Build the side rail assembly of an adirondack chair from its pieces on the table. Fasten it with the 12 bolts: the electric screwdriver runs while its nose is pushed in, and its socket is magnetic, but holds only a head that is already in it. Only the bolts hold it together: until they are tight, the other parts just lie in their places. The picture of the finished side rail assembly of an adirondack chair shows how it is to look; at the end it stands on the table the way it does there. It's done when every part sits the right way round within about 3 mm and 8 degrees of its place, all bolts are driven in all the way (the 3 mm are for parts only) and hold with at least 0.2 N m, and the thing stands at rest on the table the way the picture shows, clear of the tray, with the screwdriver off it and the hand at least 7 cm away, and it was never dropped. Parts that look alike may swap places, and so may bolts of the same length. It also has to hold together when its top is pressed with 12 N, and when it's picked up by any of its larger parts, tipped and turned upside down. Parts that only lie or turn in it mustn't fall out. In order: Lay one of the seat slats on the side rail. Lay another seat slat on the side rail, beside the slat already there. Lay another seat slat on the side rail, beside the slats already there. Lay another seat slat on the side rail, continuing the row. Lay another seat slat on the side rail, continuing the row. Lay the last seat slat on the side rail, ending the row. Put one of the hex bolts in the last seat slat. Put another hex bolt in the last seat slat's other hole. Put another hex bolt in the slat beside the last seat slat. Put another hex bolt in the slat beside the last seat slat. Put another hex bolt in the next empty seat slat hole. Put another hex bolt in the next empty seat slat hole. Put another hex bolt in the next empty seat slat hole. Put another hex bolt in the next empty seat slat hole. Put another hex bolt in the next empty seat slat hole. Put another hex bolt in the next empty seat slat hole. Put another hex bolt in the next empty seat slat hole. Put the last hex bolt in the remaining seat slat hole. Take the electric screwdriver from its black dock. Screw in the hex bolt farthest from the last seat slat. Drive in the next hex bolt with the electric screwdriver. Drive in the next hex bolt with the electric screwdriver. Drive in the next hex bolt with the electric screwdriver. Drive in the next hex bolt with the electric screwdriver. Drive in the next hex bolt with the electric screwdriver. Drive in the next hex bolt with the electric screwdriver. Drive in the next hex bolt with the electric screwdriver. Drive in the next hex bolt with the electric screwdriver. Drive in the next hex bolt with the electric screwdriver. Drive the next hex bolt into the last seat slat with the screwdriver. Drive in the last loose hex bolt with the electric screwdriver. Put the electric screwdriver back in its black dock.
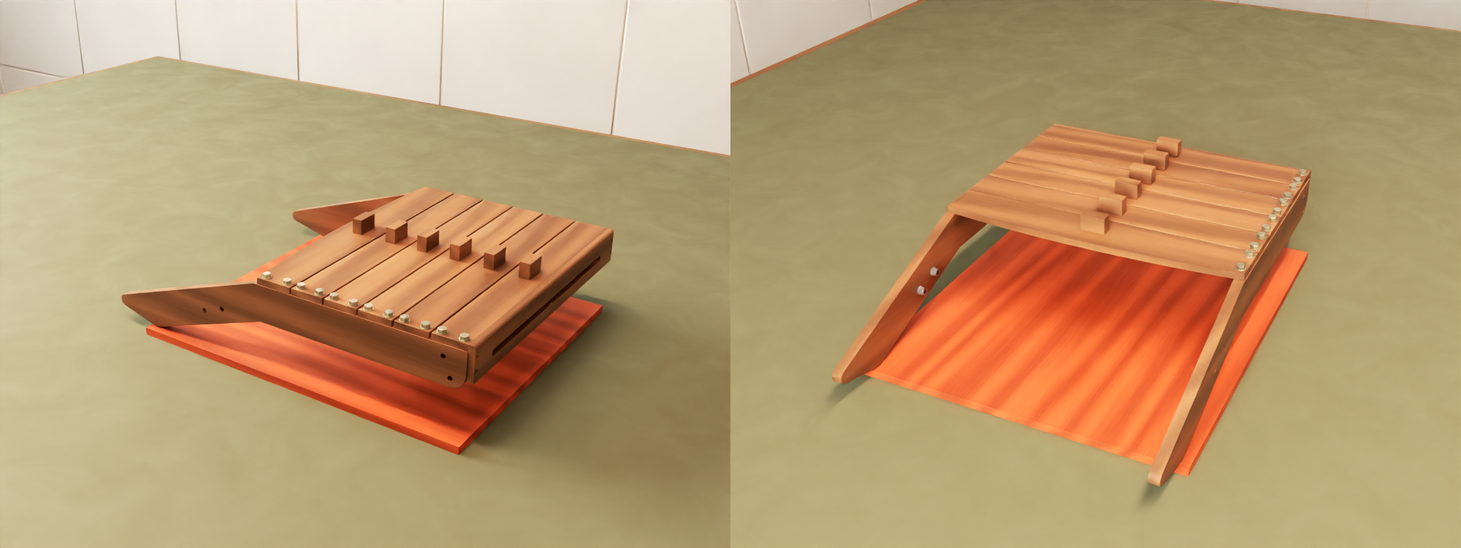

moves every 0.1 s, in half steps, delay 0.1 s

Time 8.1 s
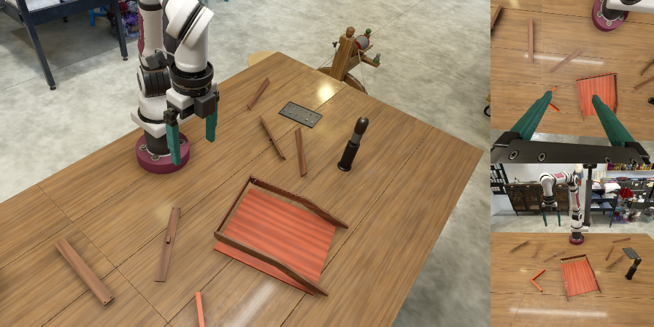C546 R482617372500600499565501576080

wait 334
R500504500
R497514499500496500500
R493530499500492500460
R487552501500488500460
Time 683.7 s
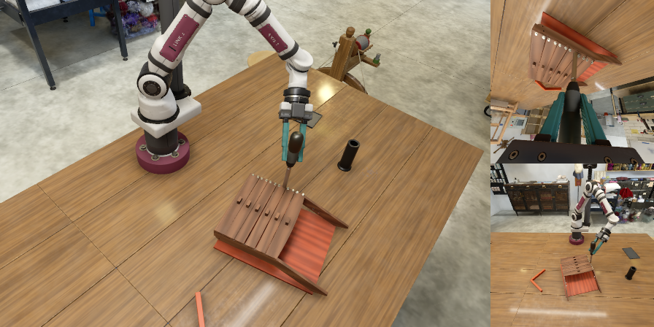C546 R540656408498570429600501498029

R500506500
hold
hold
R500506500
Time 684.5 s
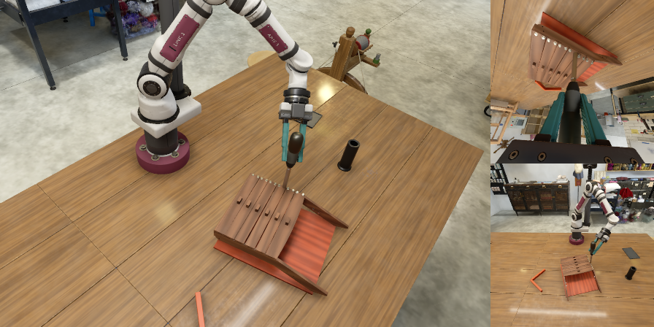C546 R540657408498570429600501498029

R500506500
hold
R500506500
hold
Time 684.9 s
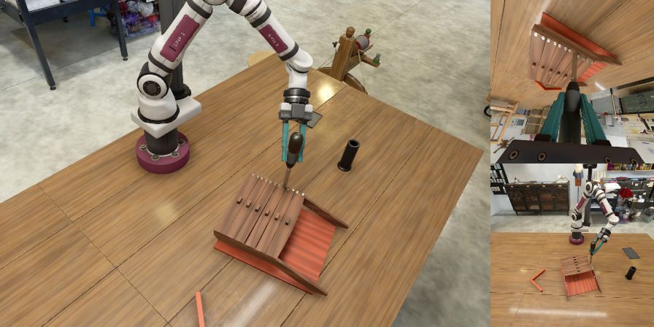C546 R540657408498570429600501498029

R500506500
hold
R500506500
hold
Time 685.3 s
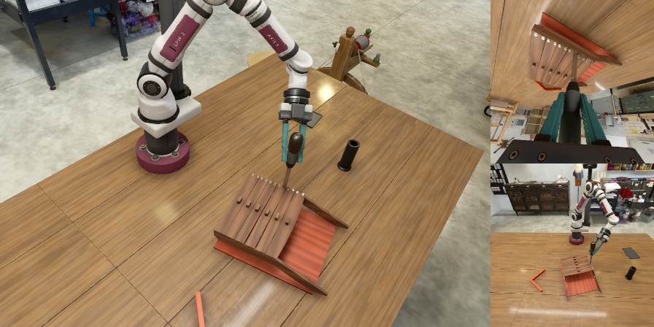C546 R540657408498570429600501498029

hold
R500506500
hold
hold
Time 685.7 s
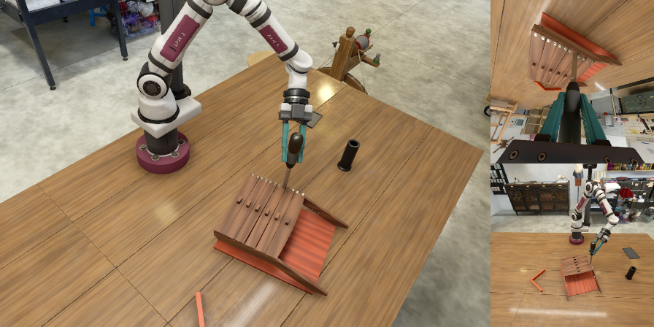C546 R541657408498570429600501499029

R500506500
hold
R500508500
hold
hold
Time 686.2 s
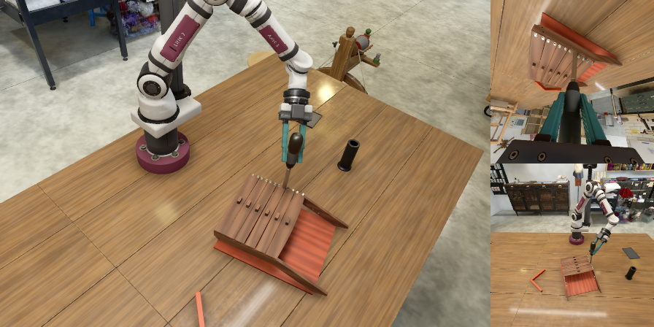C546 R541657408498570429600501498029

hold
hold
hold
hold
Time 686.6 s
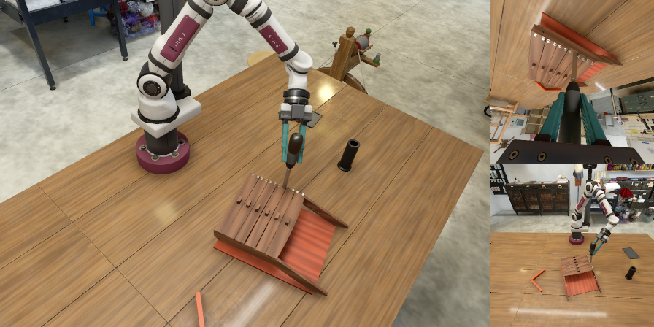C546 R541657408498570429600501498029

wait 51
R500504500
R501500502500500500500
R500498504497500499500
R500498509495500498500
